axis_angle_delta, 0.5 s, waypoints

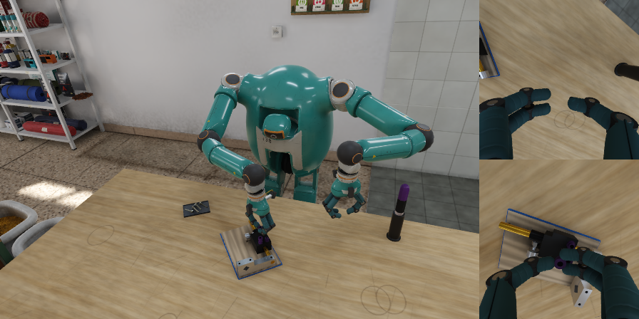R 504 42 88, 1 4 -100, 44 90 4, 7, tips 0 -14 129, 12 9 130, -12 11 130. L 439 309 173, 0 0 -100, -50 87 0, 22, tips 0 20 129, 12 -19 131, -12 -19 131. Base. Camera 1276 358 906, -77 -37 -53, -38 92 -9

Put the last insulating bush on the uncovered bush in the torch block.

right position: 0.7 2.4 -2.3; rotation: 0.02 -0.01 1.00 2.2; gripper: 0.3; thumb: 0.0 0.2 -0.1; index: 0.0 0.0 0.0; middle: 0.0 -0.3 -0.1
left position: 0.0 0.0 0.0; gripper: 2.2; thumb: 0.0 0.0 0.0; index: 0.0 0.0 0.0; middle: 0.0 0.0 0.0
base: 0.0 0.0 0.0
